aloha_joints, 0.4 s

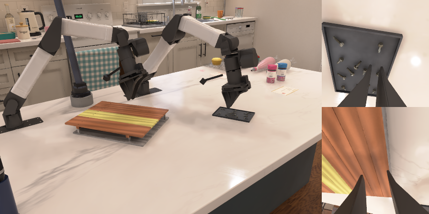R joints 70 39 63 66 114 34, 258 109 837, 45 4 -89, -51 83 -22, 32. L joints -17 40 70 56 90 2, 500 431 791, 23 7 -97, -33 94 -1, 12. Camera 1176 -420 1209, -75 55 -37, 60 80 -3
[-0.293, 0.703, 1.217, 0.974, 1.575, 0.043, 0.16, 1.226, 0.675, 1.108, 1.148, 1.995, 0.585, 0.43]

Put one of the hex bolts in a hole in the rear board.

[-0.290, 0.723, 1.183, 1.055, 1.566, 0.007, 0.16, 1.226, 0.675, 1.108, 1.148, 1.995, 0.585, 0.43]
